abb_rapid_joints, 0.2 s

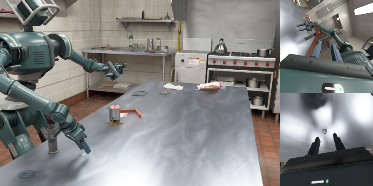R joints 78 57 -111 82 -64 36 -54, 516 -290 31, 24 43 -87, -87 49 0, 44. L joints 18 61 -26 107 -26 62 -37, 395 169 288, 1 -100 7, -62 5 78, 32. Torso joints 399. Base. Camera 1097 -1270 553, -31 92 -24, 95 32 1
T_ROB_R: MoveAbsJ [77.8,56.8,-110.6,81.6,-64.3,36.5,-53.6], vmax, fine, tool0;
T_ROB_R: g_MoveTo 43.9;
T_ROB_L: MoveAbsJ [17.7,60.8,-25.8,106.8,-25.8,62.1,-37.3], vmax, fine, tool0;
T_ROB_L: g_MoveTo 31.8;
Set_torso [399.3];
Set_base [0.0,0.0,0.0];

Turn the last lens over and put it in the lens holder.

T_ROB_L: MoveAbsJ [13.9,57.8,-24.3,108.0,-17.4,61.7,-34.7], vmax, fine, tool0;
Set_base [0.0,0.1,0.0];
